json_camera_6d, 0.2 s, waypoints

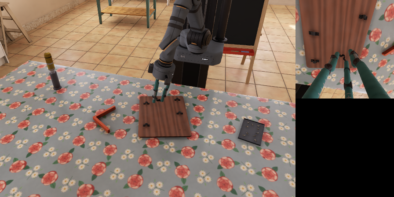R 49 -2 1159, -15 79 60, -61 40 -68, 39. Base. Camera 766, -1 -80 -60
{"arm": {"position": [0.049, -0.002, 1.159], "rotation": [0.778, 0.470, -0.417, -0.609, 0.403, -0.683], "gripper": 0.039}, "base": [0.000, 0.000, 0.000]}

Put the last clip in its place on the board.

{"arm": {"position": [0.050, -0.003, 1.159], "rotation": [0.910, 0.370, -0.185, -0.364, 0.504, -0.784], "gripper": 0.035}, "base": [0.000, 0.000, 0.000]}
